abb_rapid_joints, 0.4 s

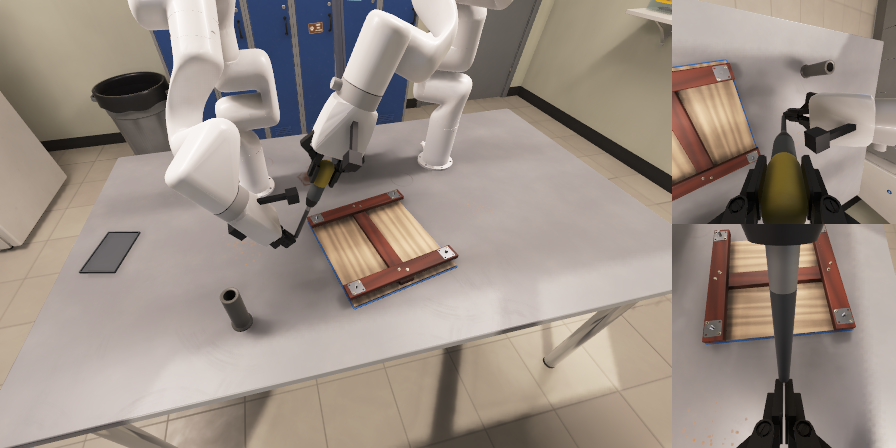R joints 2 -2 -6 139 39 56 -126, 442 -254 132, -5 54 -84, 100 9 -1, 2. L joints 37 11 11 100 18 50 37, 433 -150 294, 3 -42 -91, -3 -91 42, 34. Camera 940 -231 658, -69 14 -71, 22 98 -2
T_ROB_R: MoveAbsJ [2.1,-2.2,-6.3,139.4,39.2,56.2,-125.6], vmax, fine, tool0;
T_ROB_R: g_MoveTo 1.9;
T_ROB_L: MoveAbsJ [36.9,10.8,11.4,100.4,17.5,50.4,37.5], vmax, fine, tool0;
T_ROB_L: g_MoveTo 34.2;

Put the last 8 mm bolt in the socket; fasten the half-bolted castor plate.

T_ROB_R: MoveAbsJ [2.1,-2.3,-6.3,139.4,39.2,56.3,-125.6], vmax, fine, tool0;
T_ROB_R: g_MoveTo 0.4;
T_ROB_L: MoveAbsJ [39.1,10.5,9.3,100.6,17.7,50.3,65.6], vmax, fine, tool0;
T_ROB_L: g_MoveTo 0.0;
